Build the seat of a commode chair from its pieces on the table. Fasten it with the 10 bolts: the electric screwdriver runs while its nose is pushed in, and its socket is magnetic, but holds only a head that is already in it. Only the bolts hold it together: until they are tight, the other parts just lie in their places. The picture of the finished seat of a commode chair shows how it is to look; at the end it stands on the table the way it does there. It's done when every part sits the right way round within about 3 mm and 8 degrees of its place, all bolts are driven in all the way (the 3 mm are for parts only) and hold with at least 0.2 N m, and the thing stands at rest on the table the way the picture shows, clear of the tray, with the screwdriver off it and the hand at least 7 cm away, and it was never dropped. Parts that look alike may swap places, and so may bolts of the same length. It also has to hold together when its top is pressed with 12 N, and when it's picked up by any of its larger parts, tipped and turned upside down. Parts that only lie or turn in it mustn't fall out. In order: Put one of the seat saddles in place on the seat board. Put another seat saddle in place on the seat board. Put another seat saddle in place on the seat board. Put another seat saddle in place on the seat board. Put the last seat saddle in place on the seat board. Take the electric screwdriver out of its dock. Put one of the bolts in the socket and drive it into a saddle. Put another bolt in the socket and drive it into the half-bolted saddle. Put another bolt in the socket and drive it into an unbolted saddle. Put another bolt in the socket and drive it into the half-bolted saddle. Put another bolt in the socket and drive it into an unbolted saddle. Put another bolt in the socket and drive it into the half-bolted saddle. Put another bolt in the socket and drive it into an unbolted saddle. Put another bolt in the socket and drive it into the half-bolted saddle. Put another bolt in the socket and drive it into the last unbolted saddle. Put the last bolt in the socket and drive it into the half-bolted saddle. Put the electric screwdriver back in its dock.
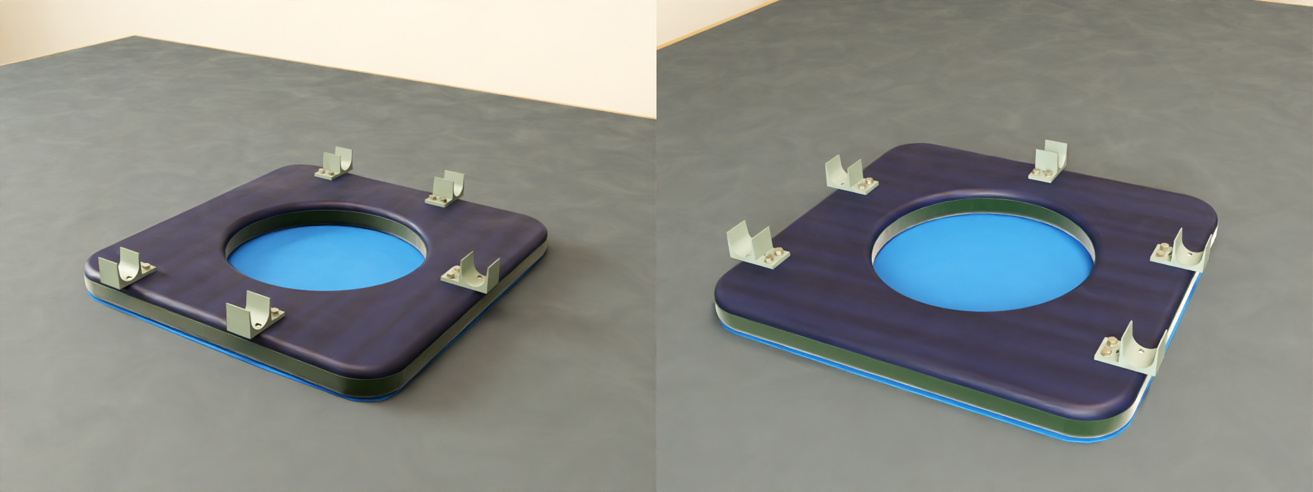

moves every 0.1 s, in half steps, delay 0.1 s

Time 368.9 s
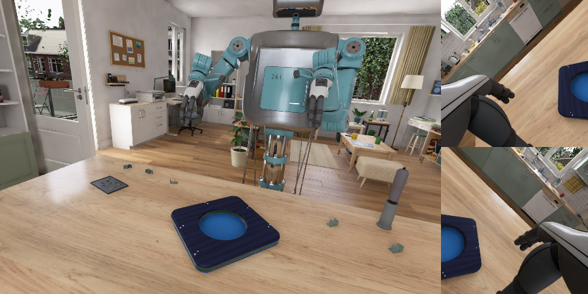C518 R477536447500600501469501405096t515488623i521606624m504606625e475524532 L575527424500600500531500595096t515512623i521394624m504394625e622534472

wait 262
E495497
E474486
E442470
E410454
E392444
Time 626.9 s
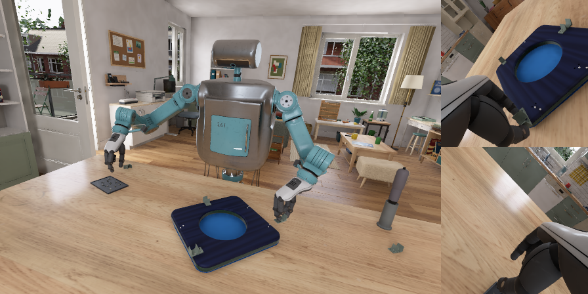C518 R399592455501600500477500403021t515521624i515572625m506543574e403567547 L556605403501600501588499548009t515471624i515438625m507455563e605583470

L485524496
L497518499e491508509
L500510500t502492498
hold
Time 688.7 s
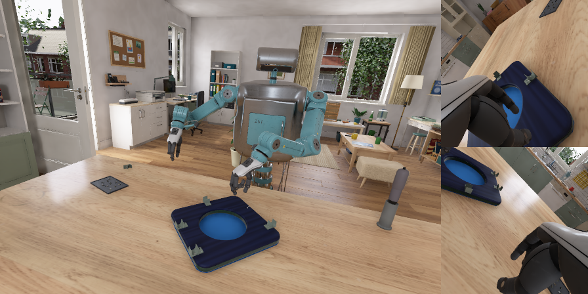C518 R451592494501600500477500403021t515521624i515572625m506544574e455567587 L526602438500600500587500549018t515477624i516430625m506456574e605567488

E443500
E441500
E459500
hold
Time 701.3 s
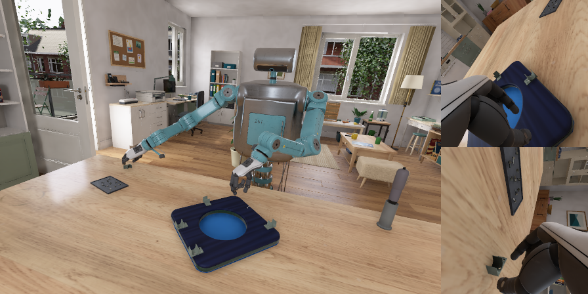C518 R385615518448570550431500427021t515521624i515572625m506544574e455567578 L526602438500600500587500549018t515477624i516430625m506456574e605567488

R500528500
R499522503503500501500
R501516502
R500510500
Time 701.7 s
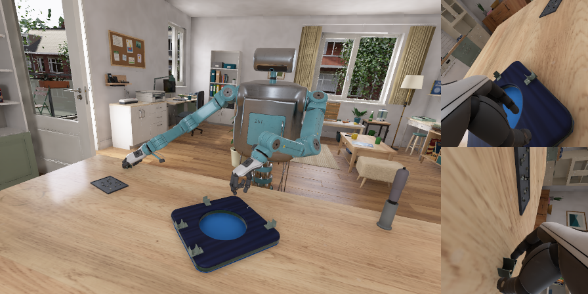C518 R385619518448569550431501427021t515521624i515572625m506544574e456569577 L526602438500600500587500549018t515477624i516430625m506456574e605567488

R500504500
hold
Rt500501500i500501500
Rt500507500i500495500
Rt500511500i500490500
hold
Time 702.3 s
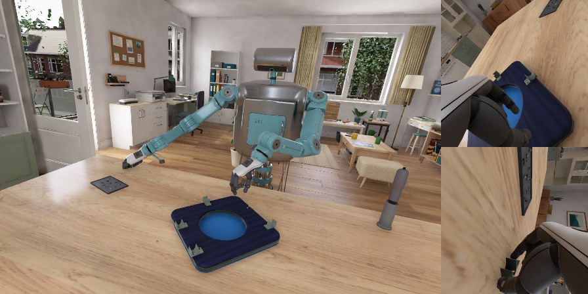C518 R385619518448569550431501427013t515527624i515567625m506544574e457569577 L526602438500600500587500549018t515477624i516430625m506456574e605567488

Rt500502500i500499500
Rt501505499i501496499m500500497
Rt501506498i501495498
Rt501507498i501493498m500500497
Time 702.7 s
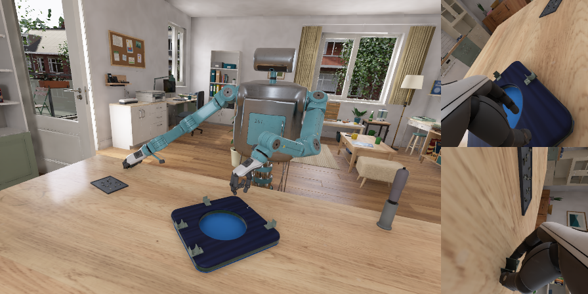C518 R385619518448569550431501427008t515531624i516564625m506544572e457569577 L526602438500600500587500549018t515477624i516430625m506456574e605567488

Rm500500497
Rt500506499m500500497
Rm500500497
Rm500500497
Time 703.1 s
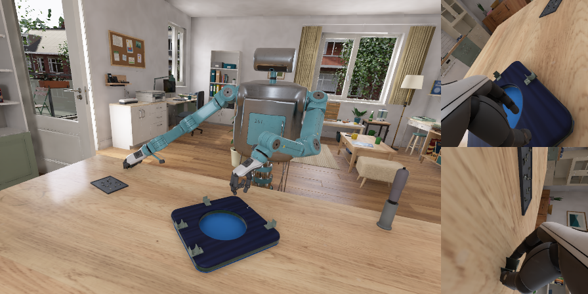C518 R385619518448569550431501427008t515531624i516564624m506544568e457569577 L526602438500600500587500549018t515477624i516430625m506456574e605567488

Rm500500497
Rm500500497
Rm500500497
Rm500501498
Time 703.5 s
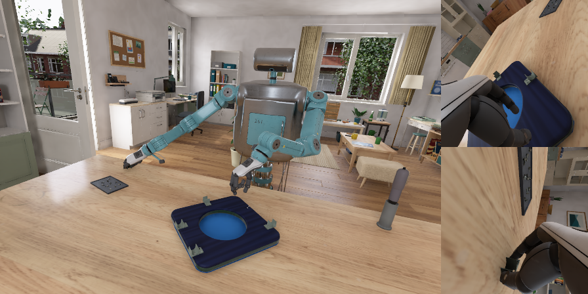C518 R385619518448569550431501427008t515531624i516564624m506544564e457569577 L526602438500600500587500549018t515477624i516430625m506456574e605567488

Rm500501498
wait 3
Rt501506498
hold
hold
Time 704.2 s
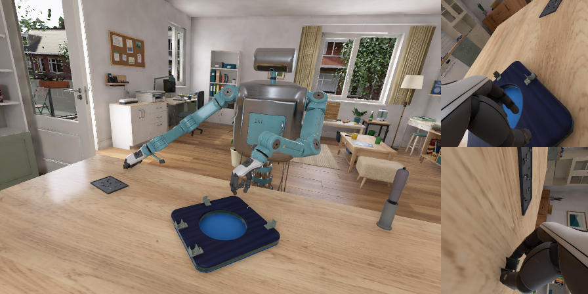C518 R385619518448569550431501427008t515531624i516564624m506545563e457569577 L526602438500600500587500549018t515477624i516430625m506456574e605567488

hold
hold
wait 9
R500498500 L504500500
R500494500 L513498499500498500500
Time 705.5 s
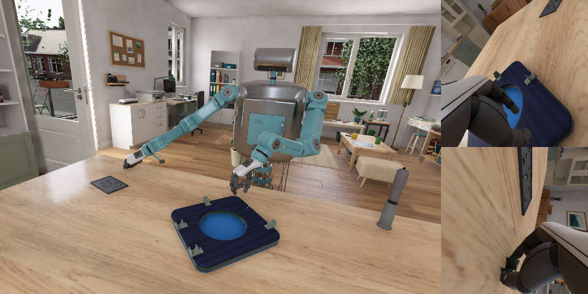C518 R385619518448569550431501427008t515531624i516564624m506545563e456569577 L526602438500600500587500549018t515477624i516430625m506456574e605567488

R500486500 L528498499500494500500
R500470500 L549496498500490500500
R500452500 L569494498500488500500e566518495
R500434500497500499500 L586494497500486500500e590510486
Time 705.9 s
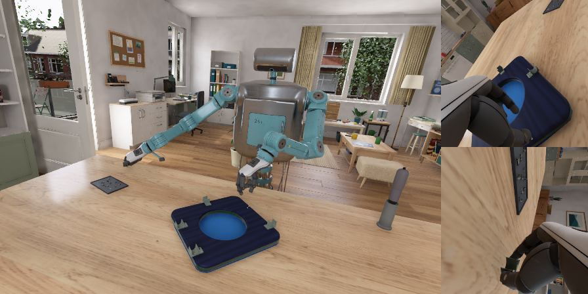C518 R385613518448569550431501427008t516531624i516564624m506545563e455567578 L536601437500600500584500555018t515477624i516430625m506456574e614571488

R501418497494502496500 L598496498502484499500
R507408495491502491500 L601494501502482499500
R510402493489504485500 L601492501502482499500
R511398495486506482500e476460504 L600490499500482500500
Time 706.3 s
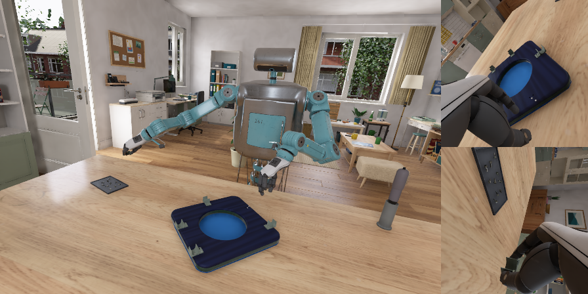C518 R387592517454576546430501429008t516531624i516564624m506545563e451561581 L559599437500600500575500566018t515477624i516430625m506456574e633574489

R508396494481506482500 L598490498500482500500
R508394494481506482500 L598490498502482499500
R508394494480506480500 L596490499502482499500
R509394496480506480500 L598492498502482499500
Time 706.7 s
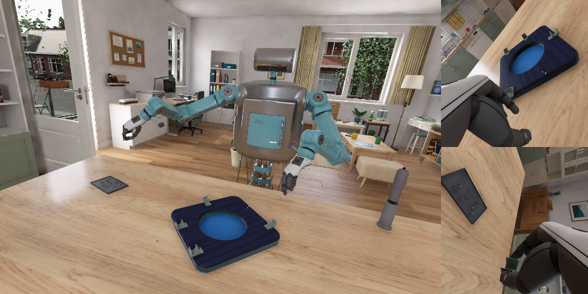C518 R389573516465586537427500431008t516531624i516564624m506545563e446553580 L577597437500600500567500574018t515477624i516430625m506456574e649575493

R509396496481506482500 L598492498500482500500
R513398494481506482500 L598490500500482500500
R519406489481504482500 L601492501501482497500
R536426482485504485500 L602492503501484497500
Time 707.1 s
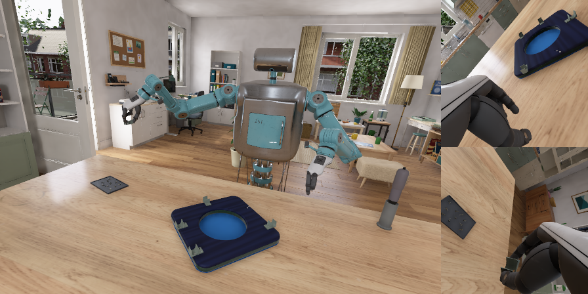C518 R392552514478594525425500434008t516531624i516564624m506545563e444546574 L598595437500600500557500582018t515477624i516430625m506456574e664573500

R553448472486504489500 L602492503500482500500
R571472462489504490500 L601492501500482500500
R583490455491504491500 L593492498500482500500
R587498450492502492500e509504470 L582492498502484499500
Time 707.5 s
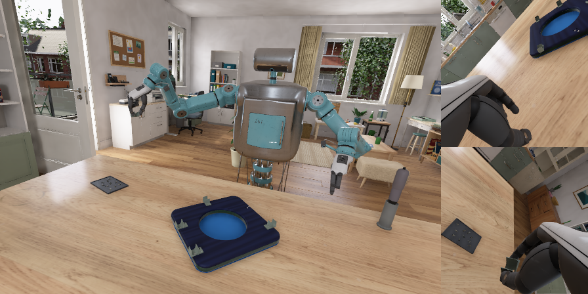C518 R407545506486598517423501436008t516531624i516564624m506545563e445546566 L619593437500600500545500589018t515477624i516430625m506456574e678568509

R589500450492502492500e501490482 L570494500502488499500
R590498451492502492500e497480484 L550496500500492500500
R592500451492502492500e499482478 L530498500500494500500
R591502449490502491500e499480474
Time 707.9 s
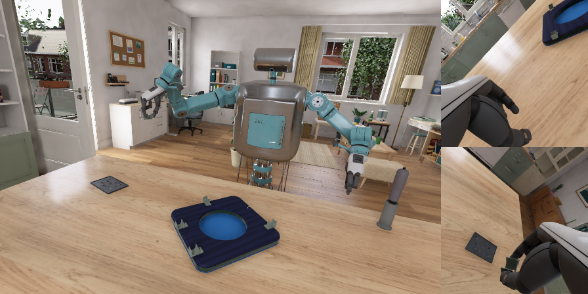C518 R426545495491599512422500437008t516531624i516564624m506545563e445543561 L631592437499600500539500592018t515477624i516430625m506456574e684564513

R594504450490502491500e501474473 L504500500
R592502451491502491500e501470469
R590498451491502491500e505468463
R589500450492502492500e509474457
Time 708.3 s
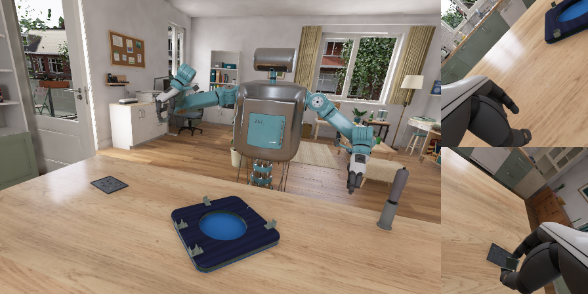C518 R446545485497600506421501438008t516531624i516564624m506545563e445537554 L631592437500600500539500592018t515477624i516430625m506456574e684564513

R588500448490502493500e516476451
R591500449490502493500e520478447
R593498448490502491500e524476446
R592498446490502491500e527470447
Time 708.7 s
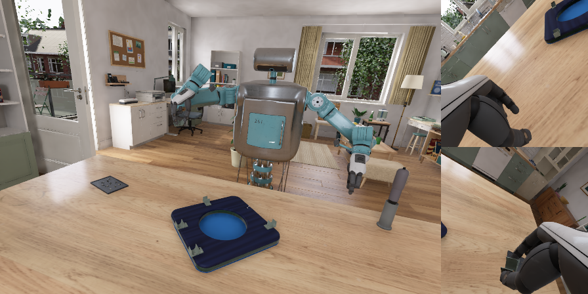C518 R465545474501600499420500440008t516531624i516564624m506545563e450532543 L631592437500600500539500592018t515477624i516430625m506456574e684564513

R590500447492502492500e527462448
R588498448492502492500e532456449
R590498447490500493500e535454450
R592500451490500493500e538452453
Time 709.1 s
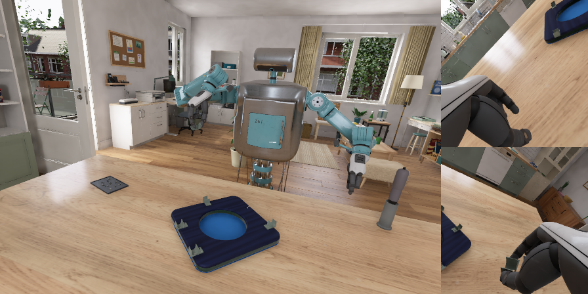C518 R485545462506600493420501441008t516531624i516564624m506545563e457523532 L631592437500600500539500592018t515477624i516430625m506456574e684564513

R593504452490502493500e545452454
R593498452490502491500e552462451
R593496452490502491500
R588502452490502493500
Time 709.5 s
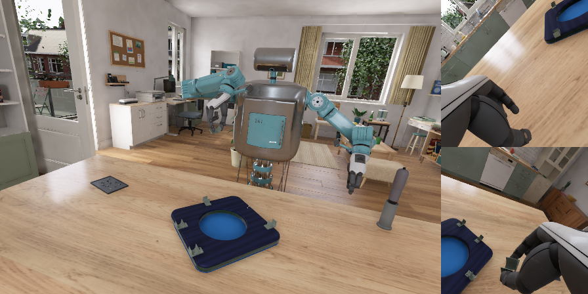C518 R504545452511599487419501442008t516531624i516564624m506545563e468515521 L631592437500600500539500592018t515477624i516430625m506456574e684565513

R582506453489502494500 L499498498
R571524462488502492500
R556544469484504489500e529526483
R536566478481504487500
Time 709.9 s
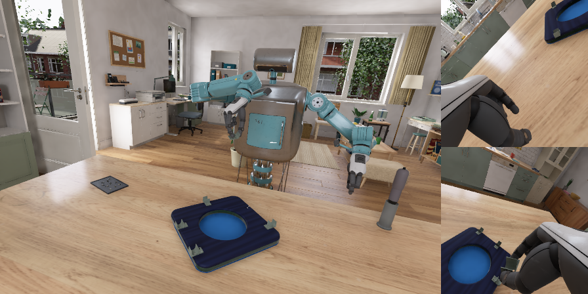C518 R521551442517596476417501444008t516531624i516564624m506545563e478519514 L631592437500600500539500592018t515477624i516430625m506456574e684564513

R522582486478504486500
R516598491477504484500
R514604492476506485500
R511606495476506485500
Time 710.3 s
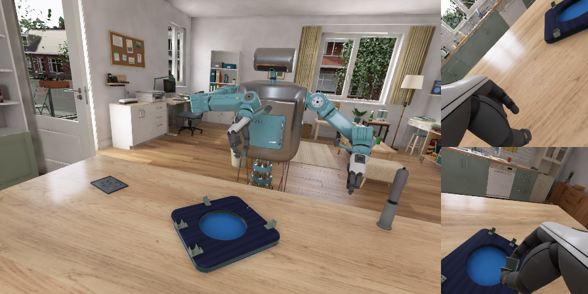C518 R525572439526588460415501447008t516531624i516564624m506545563e477533516 L631592437500600500539500592018t515477624i516430625m506456574e684564513

R512606497476506486500
R511608500476506486500
R512606497476504486500e505572526
R510600498479504487500
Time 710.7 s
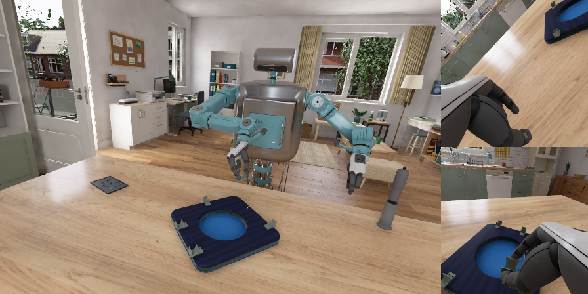C518 R527591438532578447413501450008t516531624i516564624m506545563e477550521 L631592437500600500539500592018t515477624i516430625m506456574e684564513

R507588497483504490500
R506572499489502494500e516542517
R504554500492502497500
R503534501
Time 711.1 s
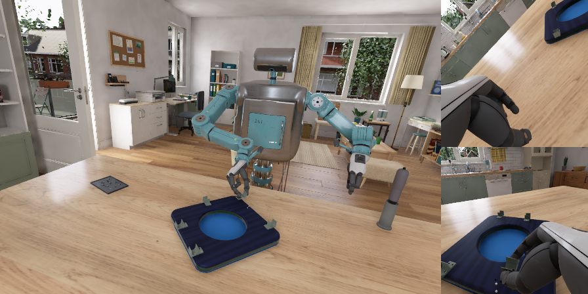C518 R528606437534571439412500452008t516531624i516564624m506545563e480559525 L631592437500600500539500592018t515477624i516430625m506456574e684564513

R501522502
R500508500
hold
hold
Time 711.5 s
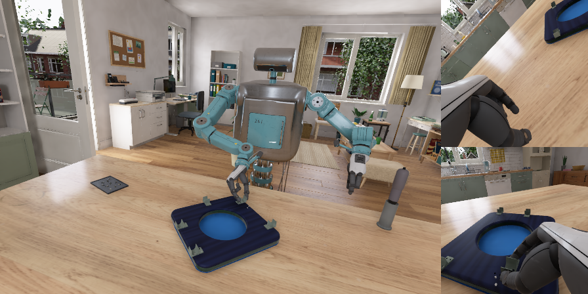C518 R529609437534571438412500452008t516531624i516564624m506545563e481561525 L631592437500600500539500592018t515477624i516430625m506456574e684564513

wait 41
R502502499
R509502496
R517504495501500502500
R527504492502500505500
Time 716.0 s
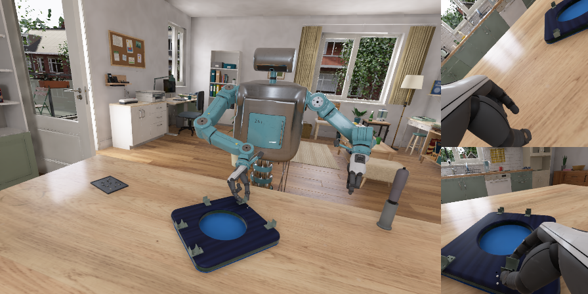C518 R530609437534571439412500452008t516531624i516564624m506545563e483561524 L631592437500600500539500592018t515477624i516430625m506456574e684564513

R532506493
R527508492502498504500
R519508494
R512506497501500502500
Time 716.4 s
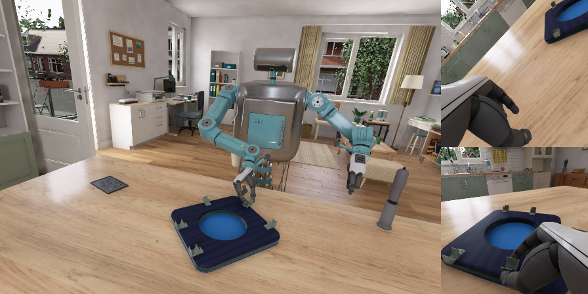C518 R536611435532573440413498451008t516531624i516564624m506545563e489562522 L631592437500600500539500592018t515477624i516430625m506456574e684564513

R506506499
hold
hold
R502500499
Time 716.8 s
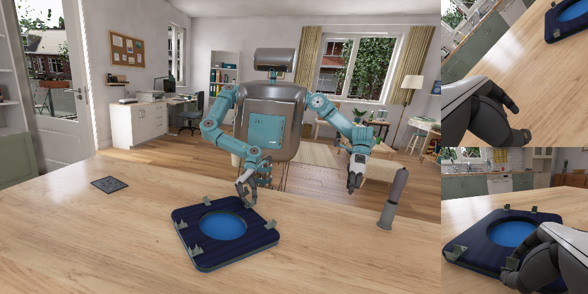C518 R537612435532573440413498452008t516531624i516564624m506545563e490563522 L631592437500600500539500592018t515477624i516430625m506456574e684564513

R502502499
R500502500
R497502499
R497502497
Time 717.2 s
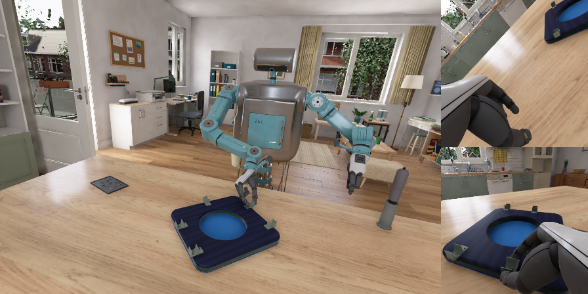C518 R536612435532573440413498452008t516531624i516564624m506545563e490563522 L631592437500600500539500592018t515477624i516430625m506456574e684564513

hold
R501502497
hold
R501502502
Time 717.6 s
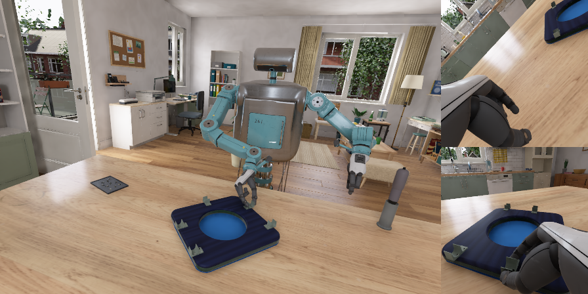C518 R537613434532573440413498452008t516531624i516564624m506545563e490563522 L631592437500600500539500592018t515477624i516430625m506456574e684564513

R499502503
R497502499
R497502497
R500502496
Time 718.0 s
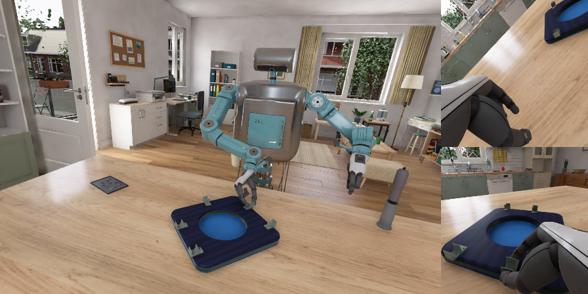C518 R536613434532573440413498451008t516531624i516564624m506545563e490563522 L631592437500600500539500592018t515477624i516430625m506456574e684564513

R501502497
hold
R501502502i500495499
R500504500
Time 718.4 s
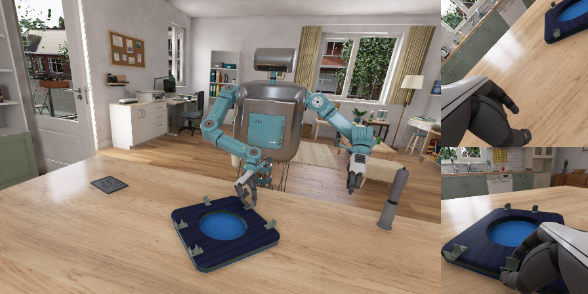C518 R536613434532573440413498452008t516531624i516564624m506545563e491563522 L631592437500600500539500592018t515477624i516430625m506456574e684564513

hold
hold
Rt500505499
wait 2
Ri501495499
hold
Re646674641
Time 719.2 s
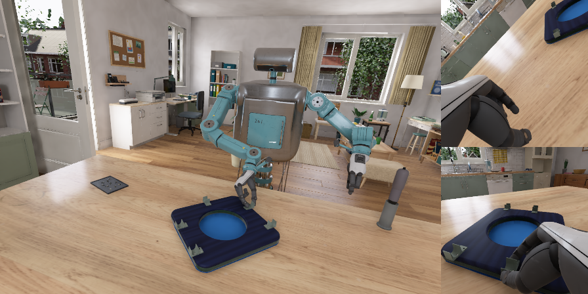C518 R536613434531573440413498452006t516532624i516563624m506545563e491563522 L631592437500600500539500592018t515477624i516430625m506456574e684564513

hold
R459516505
hold
Rt501505499
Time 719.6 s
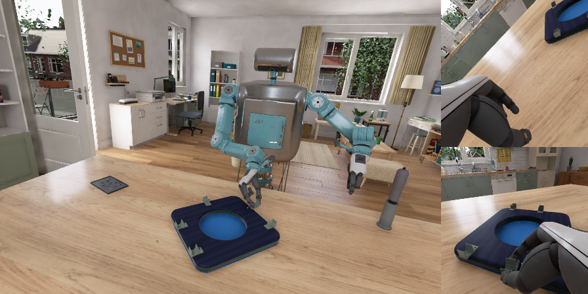C518 R537613434533573441413499451005t515532624i516560624m506545562e509585539 L631592437500600500539500592018t515477624i516430625m506456574e684564513

Rt500506499
hold
hold
Rt500506498i500496499
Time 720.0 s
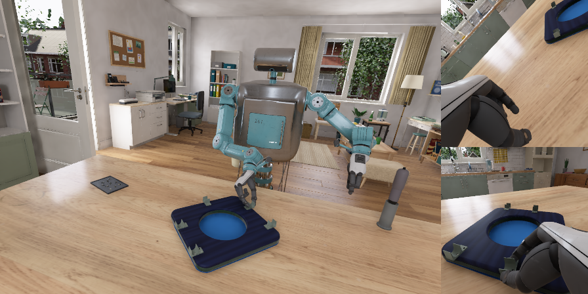C518 R536613434532573440413498451005t516532624i516560624m506545562e509585540 L631592437500600500539500592018t515477624i516430625m506456574e684564513

hold
hold
hold
hold
hold
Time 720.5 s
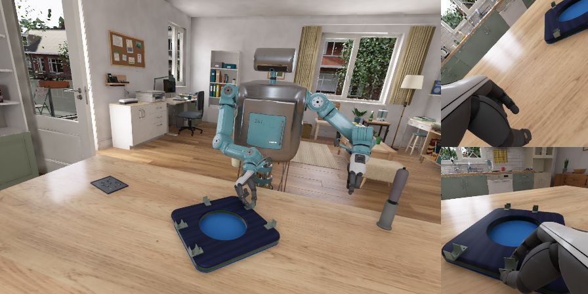C518 R536613434532573440413498451005t516533624i516560624m506545562e509585540 L631592437500600500539500592018t515477624i516430625m506456574e684564513

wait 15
R500502500
R500498500
R501496502
R501494502
R501494502
hold
